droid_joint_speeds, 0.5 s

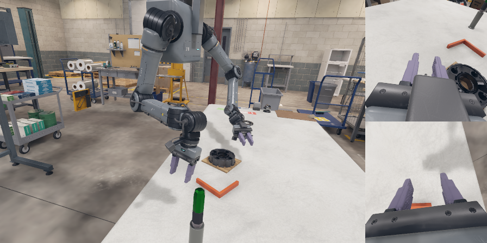R joints -20 0 28 114 -4 -102 -104, 248 -440 118, -15 -11 -98, -98 17 13, 56. L joints 40 33 -110 83 31 7 51, 425 -8 107, 48 -83 -27, -87 -50 -1, 31. Torso joints 557. Base. Camera 509 -1004 549, -39 85 -34, 90 43 4

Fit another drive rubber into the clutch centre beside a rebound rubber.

[0.20, 0.24, 0.35, -0.40, 0.12, 0.06, 0.12, 0.40, 0.00, 0.00, 0.00, 0.00, 0.00, 0.00, 0.00, 0.67, 0.000, 0.000, 0.000, 0.000]
